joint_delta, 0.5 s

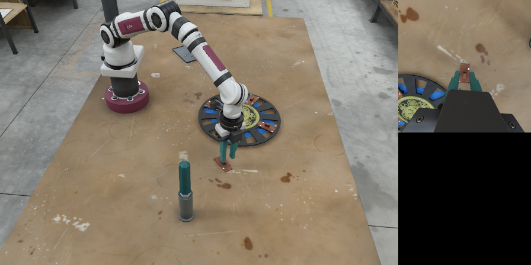R joints 37 57 68 -18 65 2, 409 -313 813, 0 0 -100, -84 -55 0, 23. Camera 385 -996 1563, -7 72 -69, 100 10 0

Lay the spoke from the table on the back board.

R495505569529414530500
